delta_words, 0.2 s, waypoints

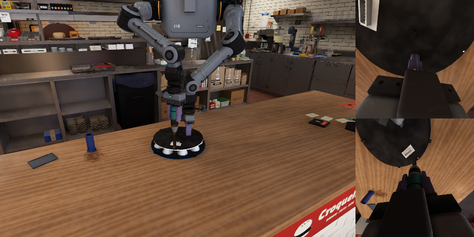R -16 381 933, 0 100 0, 80 0 -60, 36. L 59 536 1081, 0 100 0, -10 0 99, 0. Base. Camera 597, 0 38 92, 100 0 0

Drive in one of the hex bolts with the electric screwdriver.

R down 1 close 35 L left 1 down 4 away 1 tipaway 0 B500500500
